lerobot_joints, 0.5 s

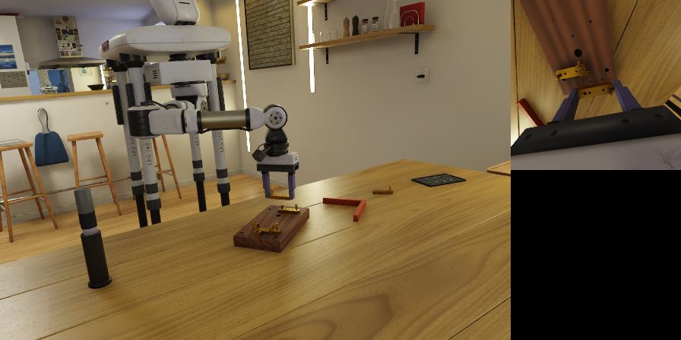R joints 48 90 -92 109 -91 88 117, 715 54 71, 0 1 -100, -83 -56 0, 63. Torso joints 586. Base. Camera 1555 -511 399, -84 49 -24, 52 85 -7
{"j1.pos": 47.8, "j2.pos": 89.9, "j3.pos": -91.7, "j4.pos": 108.5, "j5.pos": -90.6, "j6.pos": 88.1, "j7.pos": 116.6, "grip.pos": 57, "t1.pos": 586.2, "forward.pos": 0.0, "left.pos": 0.0, "turn_left.pos": 0.0}

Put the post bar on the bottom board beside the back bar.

{"j1.pos": 47.9, "j2.pos": 88.9, "j3.pos": -93.7, "j4.pos": 108.1, "j5.pos": -92.6, "j6.pos": 86.9, "j7.pos": 116.9, "grip.pos": 48, "t1.pos": 586.3, "forward.pos": 0.0, "left.pos": 0.0, "turn_left.pos": 0.0}
